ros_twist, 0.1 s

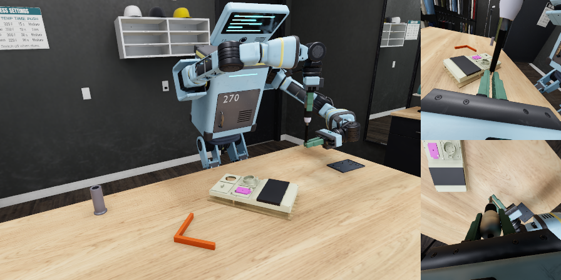R 502 66 1092, 0 0 -100, -74 67 0, 34. L 503 76 931, -25 -95 -17, -97 26 -1, 7. Base. Camera 1203 -731 1294, -85 42 -31, 46 89 -5

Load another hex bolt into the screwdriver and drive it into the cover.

right_twist: {linear: {x: -0.005, y: -0.012, z: 0.000}, angular: {x: 0.00, y: 0.00, z: 0.00}}
right_gripper: {position: 0.000}
left_twist: {linear: {x: 0.026, y: 0.093, z: -0.009}, angular: {x: 0.14, y: 0.13, z: 0.09}}
left_gripper: {position: 0.009}
cmd_vel: {linear: {x: 0.000, y: 0.000}, angular: {z: 0.00}}
